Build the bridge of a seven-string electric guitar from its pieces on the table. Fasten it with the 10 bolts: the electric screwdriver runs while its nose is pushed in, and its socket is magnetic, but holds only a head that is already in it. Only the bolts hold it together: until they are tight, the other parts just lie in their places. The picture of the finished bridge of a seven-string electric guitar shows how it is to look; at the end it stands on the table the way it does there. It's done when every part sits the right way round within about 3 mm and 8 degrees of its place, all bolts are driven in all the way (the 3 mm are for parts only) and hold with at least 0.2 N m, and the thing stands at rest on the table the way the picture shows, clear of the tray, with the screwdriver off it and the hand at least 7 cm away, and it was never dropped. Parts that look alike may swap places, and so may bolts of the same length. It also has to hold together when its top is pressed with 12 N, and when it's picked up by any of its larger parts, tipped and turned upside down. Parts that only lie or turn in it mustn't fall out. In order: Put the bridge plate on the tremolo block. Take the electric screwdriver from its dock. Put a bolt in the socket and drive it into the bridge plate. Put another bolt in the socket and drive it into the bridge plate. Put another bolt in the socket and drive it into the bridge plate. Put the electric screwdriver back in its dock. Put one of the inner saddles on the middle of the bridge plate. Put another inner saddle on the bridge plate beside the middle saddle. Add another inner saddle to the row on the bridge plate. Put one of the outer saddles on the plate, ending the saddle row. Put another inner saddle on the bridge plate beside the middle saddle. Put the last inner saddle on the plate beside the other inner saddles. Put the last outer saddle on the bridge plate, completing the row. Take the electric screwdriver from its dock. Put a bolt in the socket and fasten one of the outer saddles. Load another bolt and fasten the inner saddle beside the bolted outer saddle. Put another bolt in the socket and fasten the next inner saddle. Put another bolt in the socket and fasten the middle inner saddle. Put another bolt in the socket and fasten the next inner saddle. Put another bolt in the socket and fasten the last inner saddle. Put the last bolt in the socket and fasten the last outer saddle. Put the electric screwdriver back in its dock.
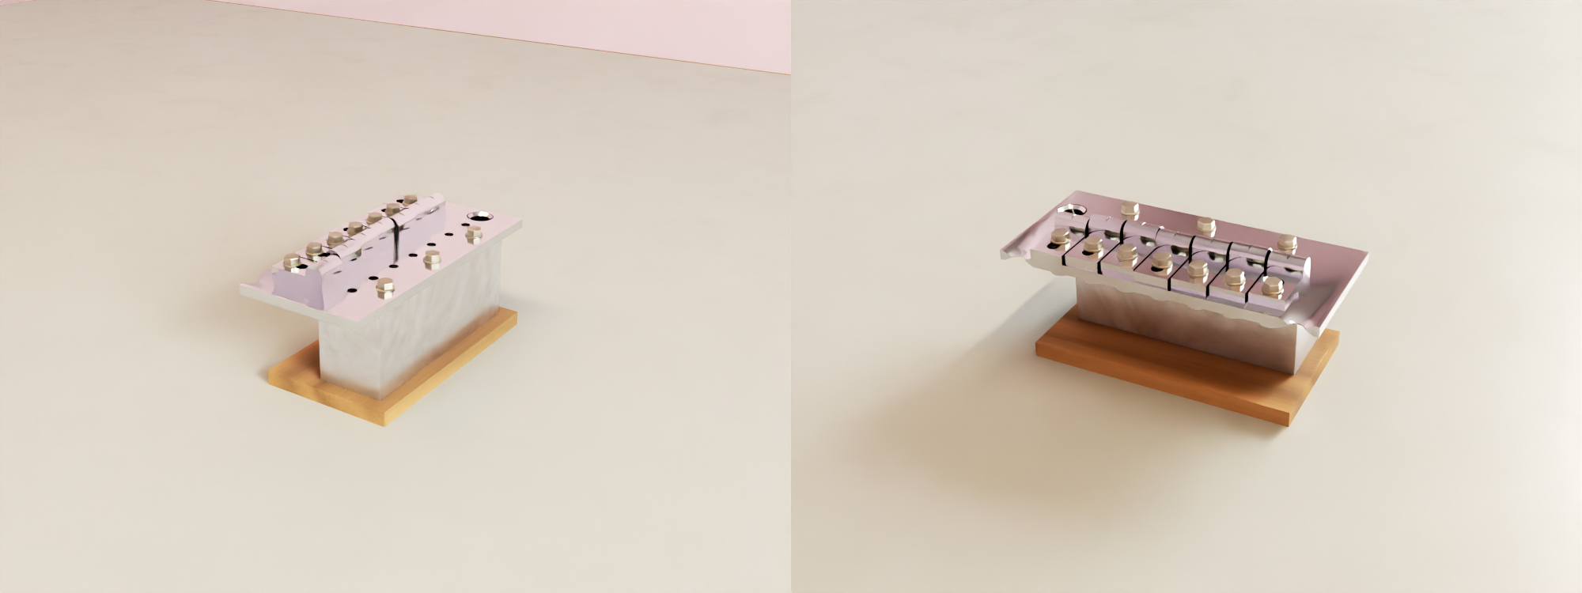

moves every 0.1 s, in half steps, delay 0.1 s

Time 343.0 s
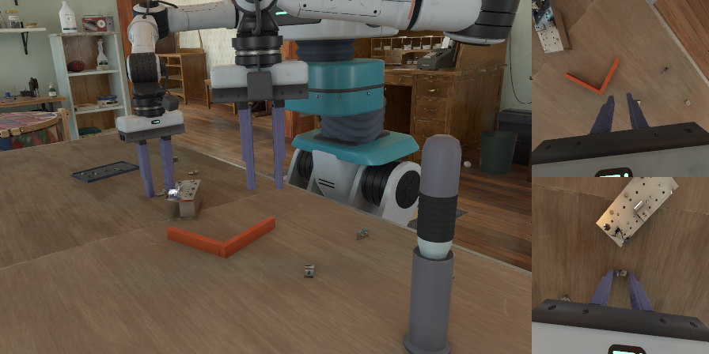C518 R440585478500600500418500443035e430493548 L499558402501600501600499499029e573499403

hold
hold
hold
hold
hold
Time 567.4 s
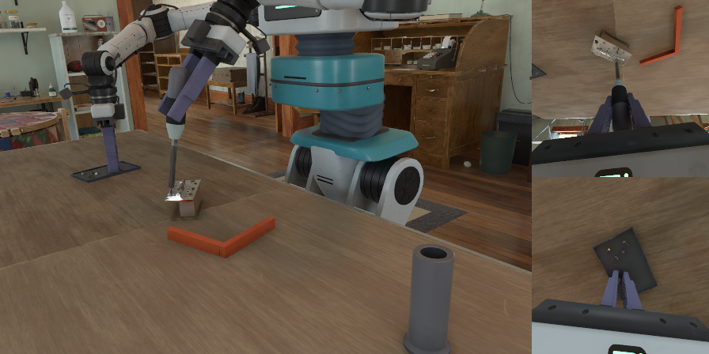C518 R401584523500600500481500598011e425492591 L457536441445578471557509418034e546491407

hold
L500502500501500494500
L493502500500500490500
L479498502499500484500
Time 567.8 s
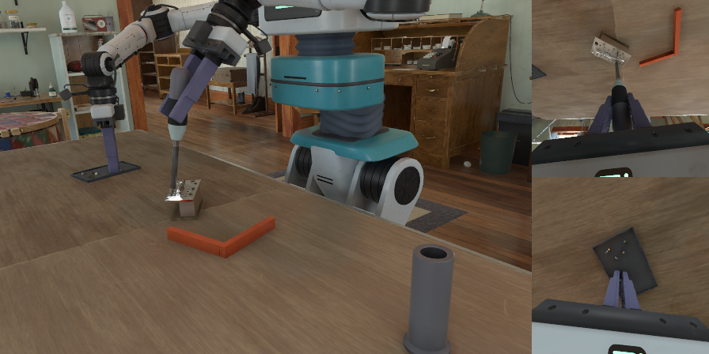C518 R401584523500600499481501598006e425493591 L457537441446579471557509418034e546491407

R500500500 L471500503498500479500
L472500502499500481500
L479498502500500486500
L488496501
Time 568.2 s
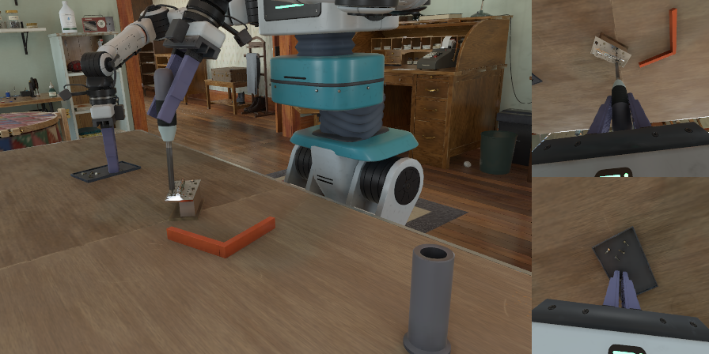C518 R401584523500600499481501598006e425492591 L451538442459586471558500418034e534488412

L497496499
hold
hold
hold
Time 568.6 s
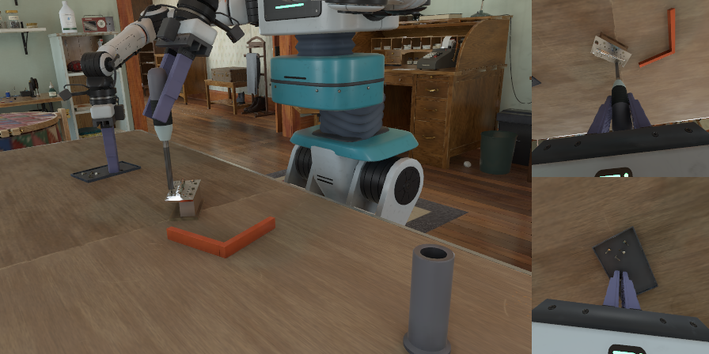C518 R401584523500600499481501598006e425493591 L451537442460587471558499418034e534487412

hold
hold
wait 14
R498500501
R495498503
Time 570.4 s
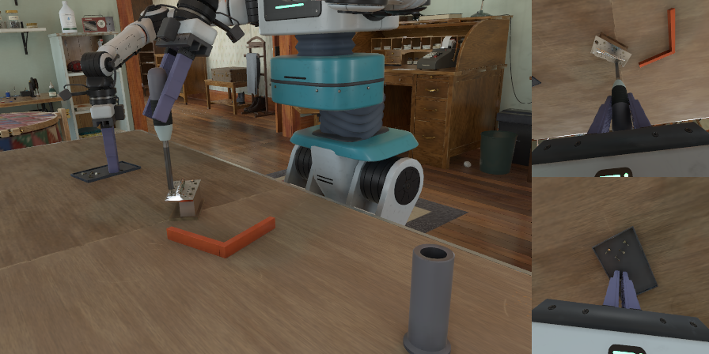C518 R401584523500600499481501598006e425493591 L450537442460587471558499418034e534487412

R492498506500502500500
R486500507 L502500499
R487502506500502500500 L503502501
R491502504500502500514
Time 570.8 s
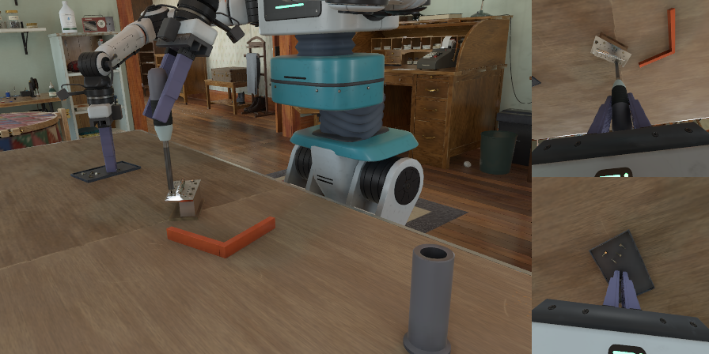C518 R399584524500600499482501598006e425493591 L451537441460587471558499418034e534487412

R494502502501502502504 L500502500
L500504500
R500502500500500500500 L501508502
L502510503
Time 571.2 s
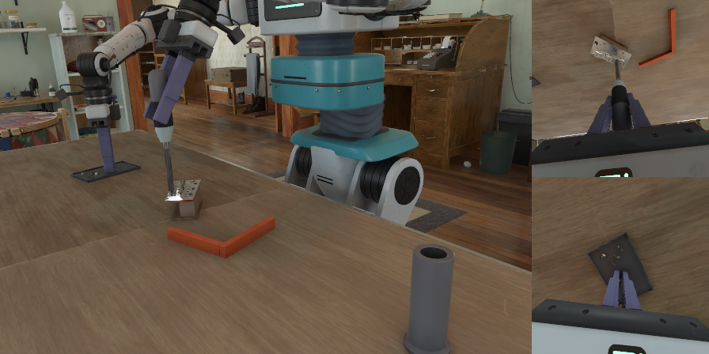C518 R398584525500600500483500598010e425493591 L451538442460587470558499418034e534488412

L502514503
L504516502
hold
L503514501
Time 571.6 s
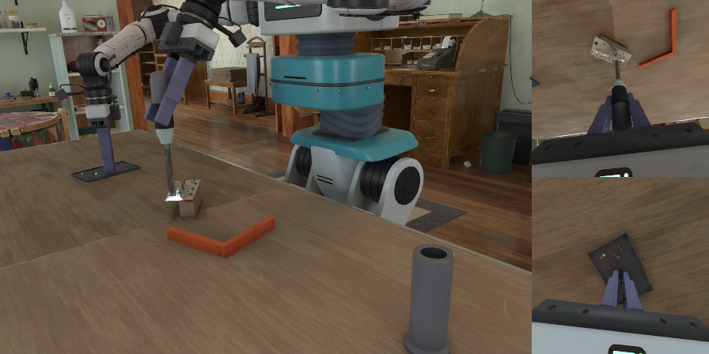C518 R398584525500600500483500598010e425493591 L451539442459586470558499418034e534489412

L503514501
L503516501
R500500500
R503500501
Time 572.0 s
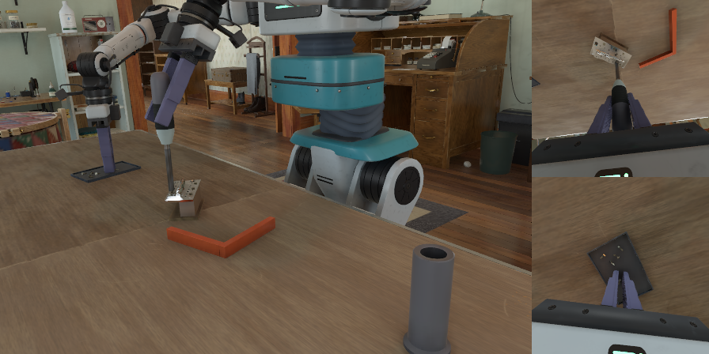C518 R398584525500600499483501598010e425493591 L451539442459586470558499418034e534489412

R506498501
R511498502
R517498503
R519500504 L503516501
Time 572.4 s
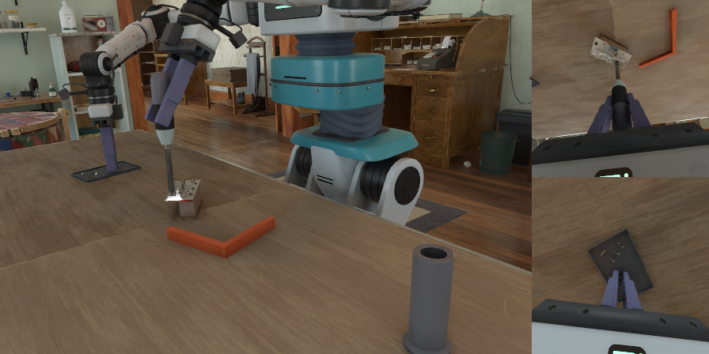C518 R400584525500600499483501598010e425492593 L451539442459586470558499418034e535489412

R518502502
R514504500 L501516502
R507504500
hold
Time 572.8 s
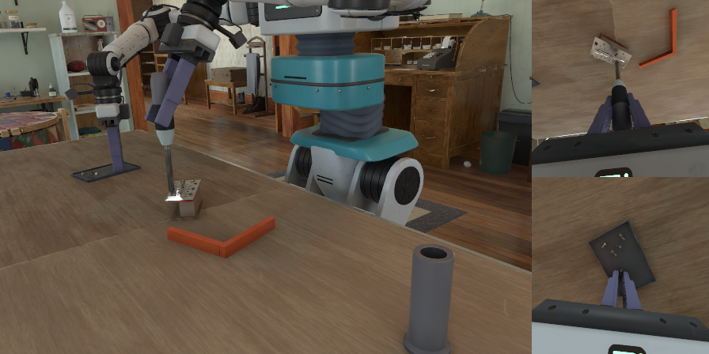C518 R403584526500600499483501598010e426492594 L451539442459586470558499418034e534489412

R500502500500500500490 L503516501
hold
hold
hold
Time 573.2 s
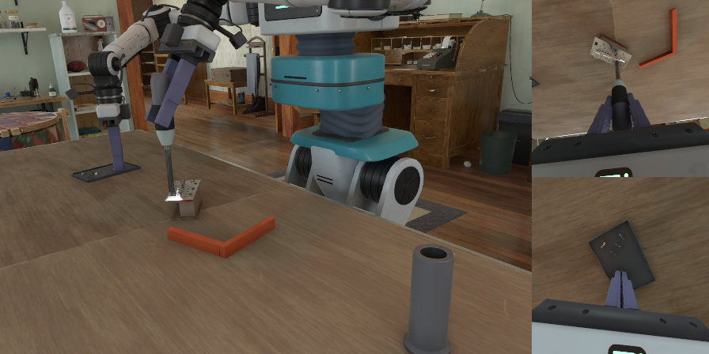C518 R403584526500600499483501598002e426492594 L451540442459586470558499418034e534489412

L502516499
hold
hold
L503516501
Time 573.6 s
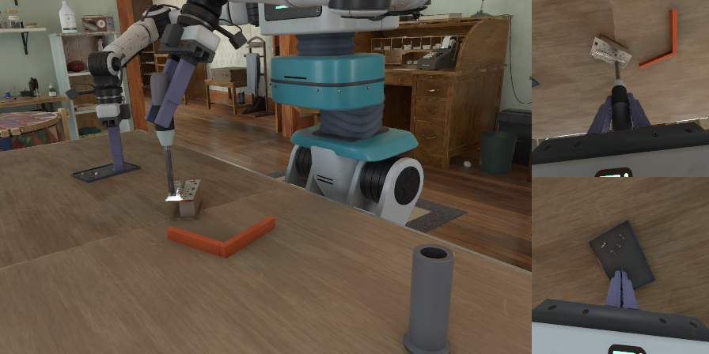C518 R404584526500600499483500598002e426492594 L451540442459586470558499418034e535489412

hold
hold
L502516499
hold
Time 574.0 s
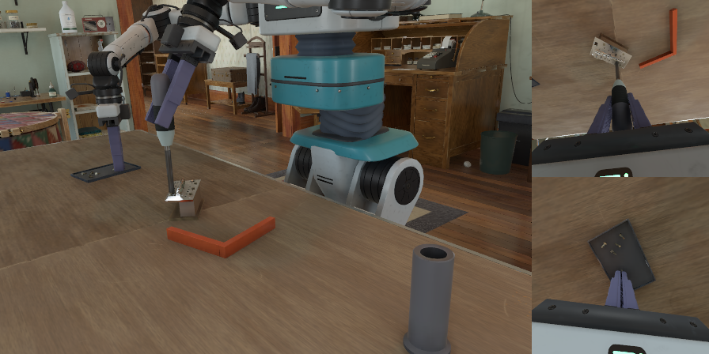C518 R404584526500600500483500598002e426492594 L451540442459586470558499418034e535489412

hold
hold
L502516499
hold
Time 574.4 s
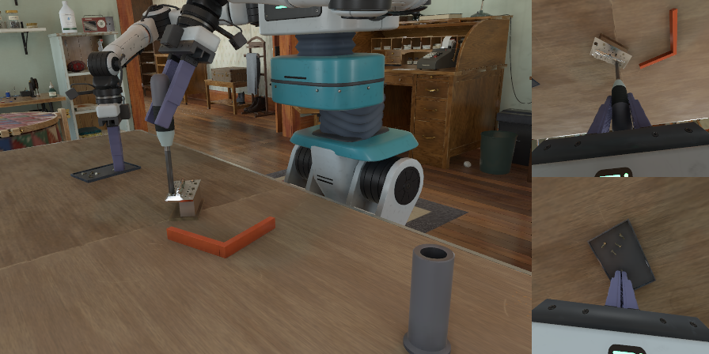C518 R404584526500600500483500598002e426492594 L451540442459586470558499418034e535489412

hold
hold
hold
hold
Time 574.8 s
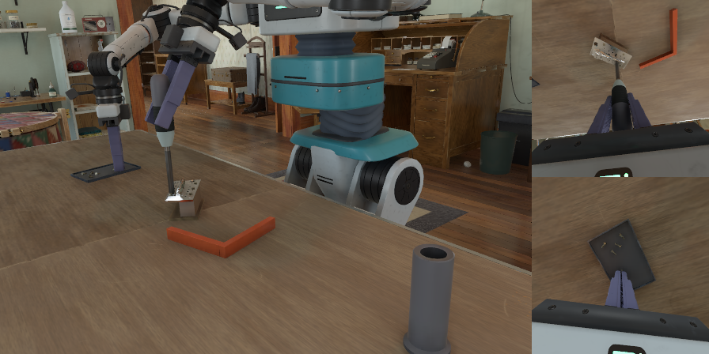C518 R404584526500600499483500598002e426492594 L451540442459586470558499418034e535489412

hold
hold
hold
hold
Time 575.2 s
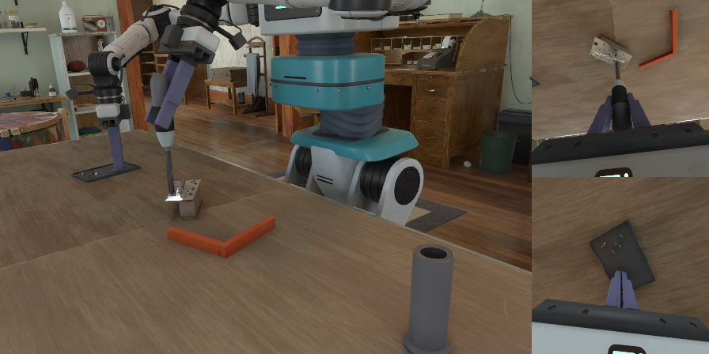C518 R404584526500600499483500598002e426492594 L451540442459586470558499418034e535489412

hold
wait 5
R502498499 L500512500
R502492499499498498500 L500510500
R506480494493490497500 L502504499
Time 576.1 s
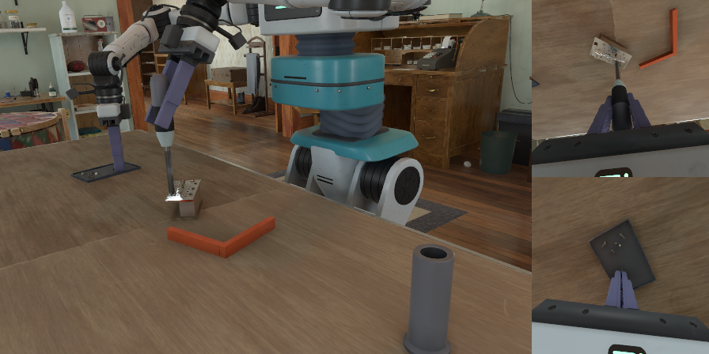C518 R404583526500600499482501598002e426492594 L451540442460586470558499418034e534489412

R513468487488482496500 L502498499
R520458479479474495500 L499492498
R528452474473464492500 L498484497
R538448467464454493500 L497472499
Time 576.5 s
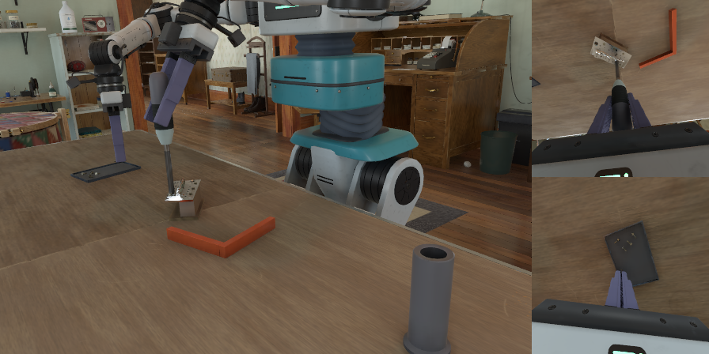C518 R408575522506599485463516592002e428490601 L451539441460587471558499418034e534489412

R548448460456448496500 L496460505498504501500e497474502
R553456457453446498500e520504547 L498462523500510500500
R553464454450446500500 L500460539500514500500
R557478452447446504500 L502458557499520498500e482474512
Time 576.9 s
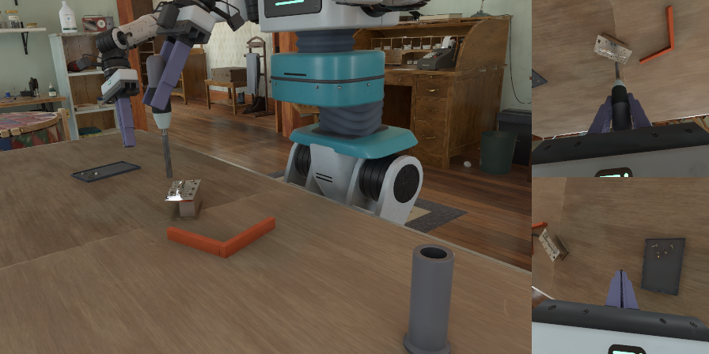C518 R419565513518588457432543559002e432491611 L450531446459587473552499415034e533485413

R558484446443450509500e515524526 L502448571500524500500
R565492446441452513500 L505454586502528499500
R568496447440456519500 L505458593502532499500
R568502447440460522500 L506474588500528500500
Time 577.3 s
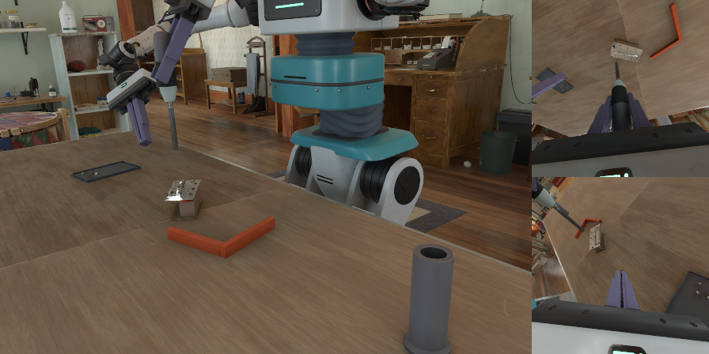C518 R431562503530570435415551516002e434495615 L451521461455587481536499407034e529478415

R563500443439466524500 L505478572499524503500
R563498443436470527500 L504486553501518502500
R560496445437474528500 L503492537500514500500
R555494449443480526500 L500500522500508500500
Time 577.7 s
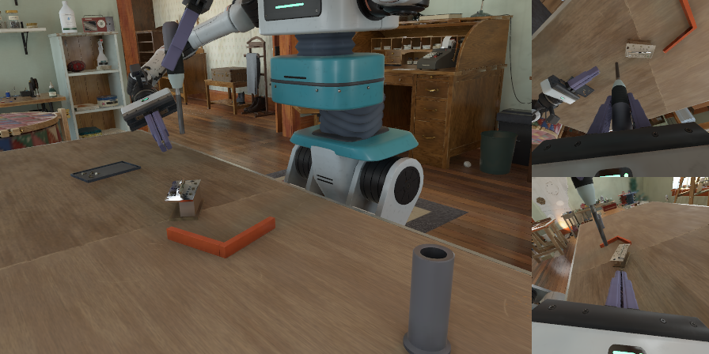C518 R445562491538541417409531474002e437508615 L452517475452587489520499402034e523476420

R550492452454484524500 L501504509
R541492460465490519500
R531494467473494514500 L502502499
R519496478486496507500 L500500500
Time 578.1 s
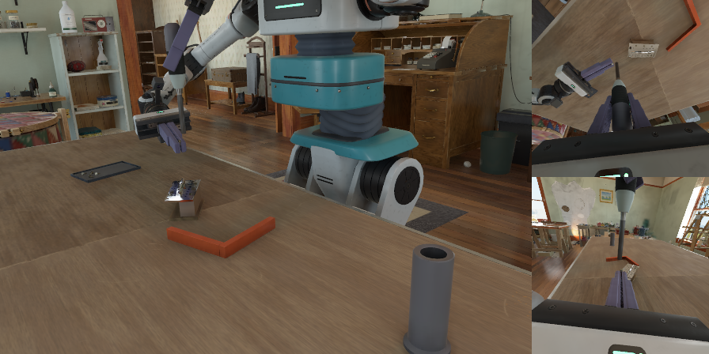C518 R455561481542519411409505458002e443524611 L452518477451587490518499402034e522476420

R510498486495498503500
R504498495
R502500499
hold
